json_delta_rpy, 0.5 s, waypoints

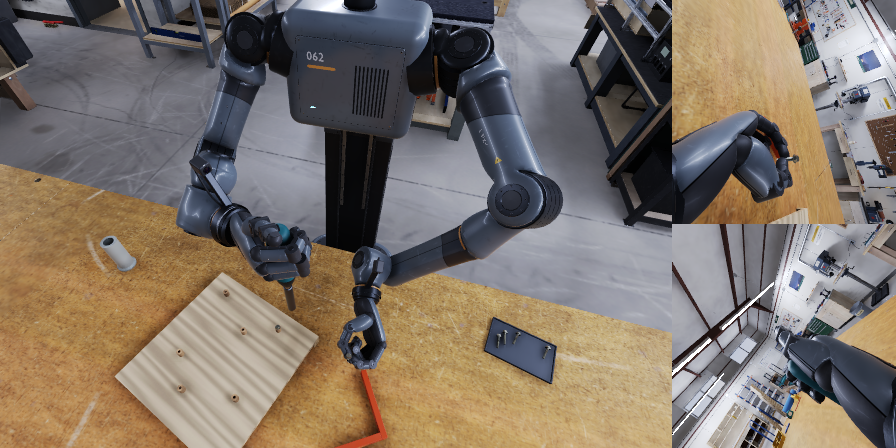R 525 55 1208, -30 93 21, 95 29 7, 0, tips 69 94 79, 25 47 86, 6 43 82, -13 38 76. L 565 115 873, 88 -48 5, -45 -78 44, 0, tips 17 -39 107, 24 -52 109, 6 -44 70, -13 -41 62. Base. Camera 780 136 1542, -63 -15 -76, -25 97 2

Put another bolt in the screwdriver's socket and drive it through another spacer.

{"right": {"position": {"x": -0.4, "y": 0.0, "z": 0.7}, "rotation": {"roll": -0.3, "pitch": -0.1, "yaw": 0.0}, "thumb": {"thumb_x": -2.7, "thumb_y": 1.5, "thumb_z": 0.9}, "index": {"index_x": 0.1, "index_y": -1.2, "index_z": -5.4}, "middle": {"middle_x": 0.0, "middle_y": 1.0, "middle_z": -5.2}, "ring": {"ring_x": 0.0, "ring_y": 0.6, "ring_z": -4.5}}, "left": {"position": {"x": -12.0, "y": -98.4, "z": -0.8}, "rotation": {"roll": -1.2, "pitch": -1.8, "yaw": -4.0}, "thumb": {"thumb_x": 1.0, "thumb_y": -2.2, "thumb_z": -0.9}, "index": {"index_x": 0.0, "index_y": 4.6, "index_z": -2.7}, "middle": {"middle_x": 0.0, "middle_y": 0.0, "middle_z": -0.4}, "ring": {"ring_x": 0.1, "ring_y": 0.0, "ring_z": -0.3}}}
